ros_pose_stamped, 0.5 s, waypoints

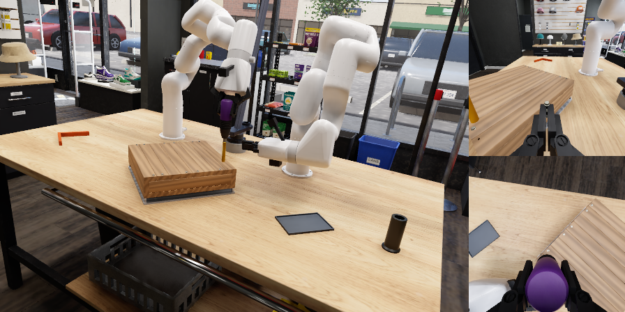R 418 191 294, 43 9 -90, 17 -99 -2, 36. L 304 224 150, 9 -99 -8, -100 -9 0, 2. Camera 1324 738 522, -82 -46 -34, -51 85 9
right_pose: {position: {x: 0.4178, y: 0.1908, z: 0.2939}, orientation: {x: -0.971, y: -0.081, z: -0.224, w: 0.028}}
right_gripper: {position: 0.0360}
left_pose: {position: {x: 0.3036, y: 0.2237, z: 0.1504}, orientation: {x: 0.542, y: -0.497, z: 0.499, w: 0.458}}
left_gripper: {position: 0.0019}

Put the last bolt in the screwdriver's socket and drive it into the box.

right_pose: {position: {x: 0.3458, y: 0.1941, z: 0.3439}, orientation: {x: -0.965, y: -0.135, z: -0.224, w: 0.036}}
right_gripper: {position: 0.0000}
left_pose: {position: {x: 0.3036, y: 0.2236, z: 0.1505}, orientation: {x: 0.540, y: -0.499, z: 0.500, w: 0.456}}
left_gripper: {position: 0.0000}
